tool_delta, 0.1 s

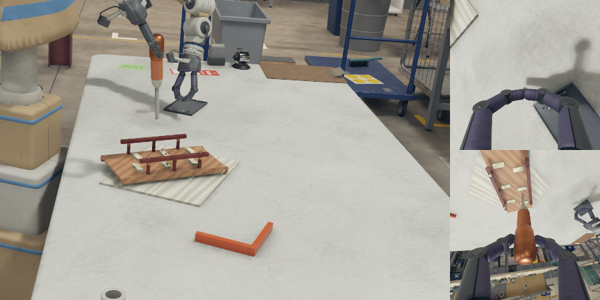R -125 421 1719, 46 84 30, -29 -18 94, 29, tips 0 -24 145, 0 22 146. L -66 688 2153, -11 91 -41, -60 26 75, 0, tips 0 6 129, 0 -6 130. Base. Camera 739, 3 36 93, 100 -9 0

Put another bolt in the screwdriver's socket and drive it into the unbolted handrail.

R503473485509509492485t500524490i500466483 L479527485487490536500t500499500i500505497 B500500500
